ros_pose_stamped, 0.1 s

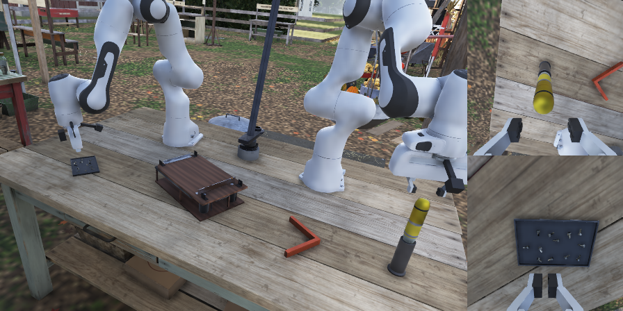R 491 -531 78, -8 5 -100, 56 83 0, 6. L 428 658 267, -1 0 -100, 32 -95 -1, 56. Camera 1263 511 648, -82 -38 -43, -45 89 8
right_pose: {position: {x: 0.4907, y: -0.5311, z: 0.0784}, orientation: {x: -0.292, y: -0.955, z: -0.014, w: 0.047}}
right_gripper: {position: 0.0065}
left_pose: {position: {x: 0.4277, y: 0.6580, z: 0.2674}, orientation: {x: -0.987, y: -0.163, z: 0.003, w: 0.003}}
left_gripper: {position: 0.0555}

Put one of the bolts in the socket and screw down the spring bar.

right_pose: {position: {x: 0.4642, y: -0.5244, z: 0.0553}, orientation: {x: -0.282, y: -0.959, z: 0.000, w: 0.007}}
right_gripper: {position: 0.0082}
left_pose: {position: {x: 0.4284, y: 0.6587, z: 0.2384}, orientation: {x: -0.987, y: -0.163, z: 0.003, w: 0.004}}
